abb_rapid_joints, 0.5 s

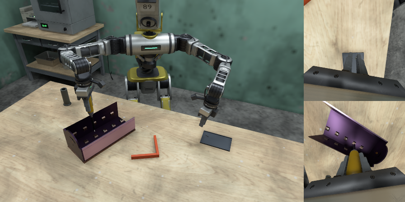R joints 99 54 -87 81 -86 101 -53, 499 -337 209, 0 1 -100, 99 -16 0, 31. L joints 82 34 -82 67 -89 90 -103, 543 211 87, -8 -13 -99, -71 70 -3, 13. Torso joints 334. Base. Camera 1357 -155 824, -81 11 -58, 13 99 1
T_ROB_R: MoveAbsJ [99.2,53.8,-86.7,80.6,-85.6,101.1,-53.4], vmax, fine, tool0;
T_ROB_R: g_MoveTo 30.8;
T_ROB_L: MoveAbsJ [81.8,34.3,-82.0,66.7,-88.7,90.4,-102.7], vmax, fine, tool0;
T_ROB_L: g_MoveTo 12.7;
Set_torso [333.5];
Set_base [0.0,0.0,0.0];

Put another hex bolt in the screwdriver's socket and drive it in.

T_ROB_R: MoveAbsJ [97.7,54.1,-87.4,81.3,-87.0,99.6,-52.5], vmax, fine, tool0;
T_ROB_R: g_MoveTo 0.0;
T_ROB_L: MoveAbsJ [79.4,34.5,-86.1,64.6,-97.2,84.0,-111.4], vmax, fine, tool0;
Set_base [0.0,-0.1,0.0];
